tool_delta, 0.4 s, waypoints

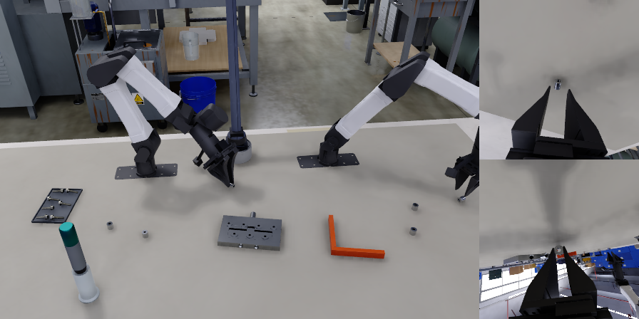R -44 827 1042, 61 65 -46, 60 0 80, 15. L 630 802 965, 10 99 4, -40 0 92, 31. Camera 847, -1 58 81, 100 1 0

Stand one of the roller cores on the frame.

R468505491502501495497 L500500500500500500500
